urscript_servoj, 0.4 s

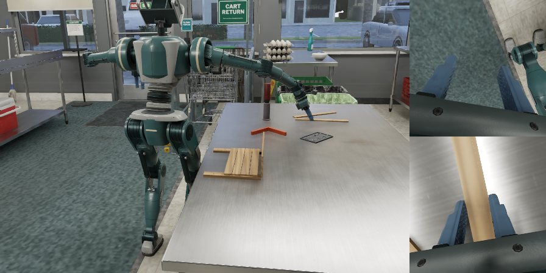R joints 53 70 -80 45 69 -52 73, 392 -756 29, 4 -47 -88, -100 -9 0, 30. L joints 60 75 -64 119 82 -91 12, 376 335 172, 0 0 -100, -50 -87 0, 56. Torso joints 402. Base. Camera -1799 -847 631, 90 31 -32, 32 -95 -2
servoj([0.9274, 1.2132, -1.3991, 0.7787, 1.2064, -0.9011, 1.2806]) # right
rq_move(186) # right
servoj([1.0504, 1.3058, -1.1095, 2.0757, 1.4371, -1.5920, 0.2181]) # left
rq_move(124) # left
set_torso([0.402])
set_base([0.000, 0.000, 0.0000])

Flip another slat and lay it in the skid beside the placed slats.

servoj([1.0469, 1.2975, -1.3348, 0.9738, 1.1883, -1.1099, 1.2576]) # right
rq_move(255) # right
servoj([1.0503, 1.3051, -1.1099, 2.0747, 1.4367, -1.5923, 0.2180]) # left
set_base([0.000, 0.000, -0.0004])
